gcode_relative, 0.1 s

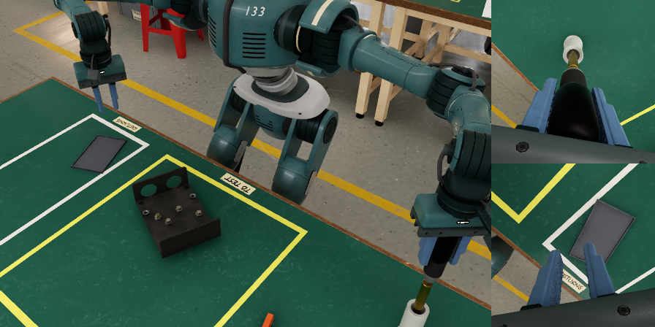R 387 -198 196, 0 -1 -100, 86 -50 0, 24. L 396 634 248, 0 0 -100, 63 -77 0, 36. Base. Camera 961 697 867, -59 -47 -65, -62 79 -1

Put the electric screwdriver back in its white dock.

T2 G91 G1 X0.3 Y0.5 Z-10.3 A0.0 B0.0 C0.0 S0.0
